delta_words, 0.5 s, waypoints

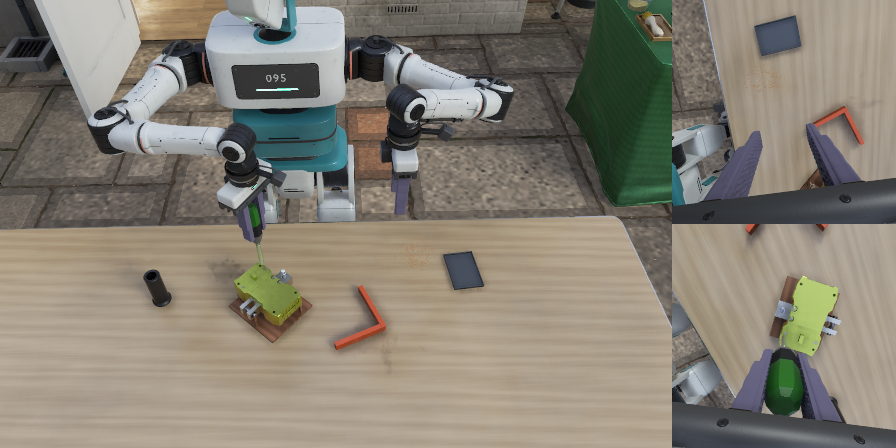R -211 947 833, -1 100 1, -53 0 -85, 32. L 119 899 879, 0 100 0, 4 0 -100, 60. Base. Camera 1173, -2 75 67, 100 3 0

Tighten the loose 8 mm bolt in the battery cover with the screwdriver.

R right 4 down 10 near 4 tipaway 0 close 32 L right 0 B500500500
